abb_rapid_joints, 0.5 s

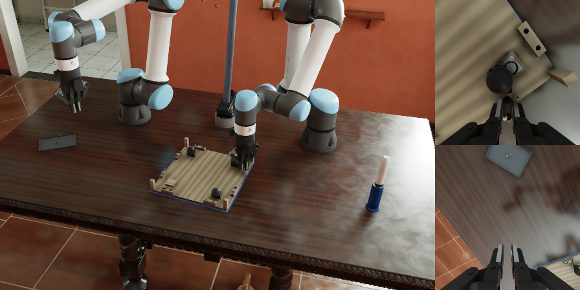R joints -23 -14 113 99 90 -83, 465 -449 276, 0 0 -100, -87 50 0, 11. L joints 22 2 137 139 90 66, 358 155 52, 0 0 -100, -69 72 0, 13. Camera 1724 401 1075, -80 -20 -56, -25 97 1
T_ROB_R: MoveAbsJ [-23.3,-14.3,112.9,98.7,90.0,-83.4], vmax, fine, tool0;
T_ROB_R: g_MoveTo 11.2;
T_ROB_L: MoveAbsJ [21.9,2.4,136.6,139.2,89.8,65.6], vmax, fine, tool0;
T_ROB_L: g_MoveTo 12.6;

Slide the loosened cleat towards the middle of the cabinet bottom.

T_ROB_L: g_MoveTo 9.9;
